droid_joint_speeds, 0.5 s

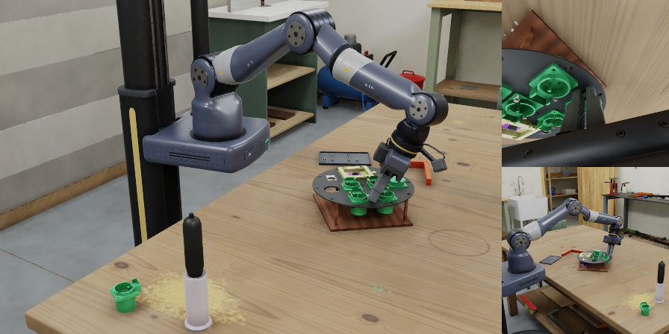R joints 22 70 36 -12 95 151, 569 -253 85, -42 -6 -90, 15 -99 0, 6. Torso joints 467. Base. Camera 808 -1482 652, -37 85 -38, 92 39 -2

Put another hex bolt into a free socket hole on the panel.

[0.00, 0.02, -0.01, 0.00, -0.01, 0.00, 0.96, 0.000, 0.000, 0.000, 0.000]
